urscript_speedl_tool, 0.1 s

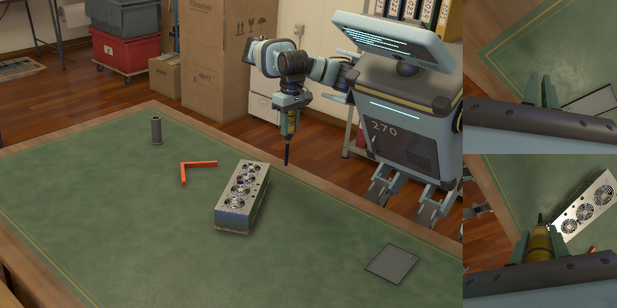R 188 665 1372, 2 100 -2, -78 0 -63, 32. L 631 846 972, 0 100 0, -100 0 -1, 8. Base. Camera 918, 1 48 88, 100 -2 0

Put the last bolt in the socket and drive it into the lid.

speedl(in_tool([0.000, 0.000, 0.000, 0.00, 0.00, 0.00]), a=5) # right
rq_move(254) # right
speedl(in_tool([-0.035, 0.038, 0.010, 0.00, 0.00, 0.00]), a=5) # left
rq_move(213) # left
set_base([0.000, 0.000, 0.00])
